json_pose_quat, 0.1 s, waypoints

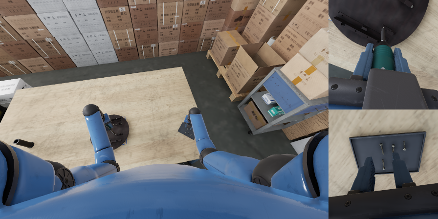R 475 -205 55, -2 1 -100, -43 -90 0, 34. L 426 376 196, 0 0 -100, 50 -87 0, 36. Base. Camera 97 -1 993, 50 -1 -87, -2 -100 0
{"right": {"position": [0.475, -0.205, 0.055], "rotation": [0.003, -0.976, 0.218, 0.010], "gripper": 0.034}, "left": {"position": [0.426, 0.376, 0.196], "rotation": [0.001, -0.966, -0.258, -0.001], "gripper": 0.036}, "base": [0.000, 0.000, 0.000]}

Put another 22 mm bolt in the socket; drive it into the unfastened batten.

{"right": {"position": [0.475, -0.205, 0.056], "rotation": [0.002, -0.976, 0.220, 0.010]}, "left": {"position": [0.426, 0.375, 0.198], "gripper": 0.027}, "base": [0.000, -0.001, 0.000]}
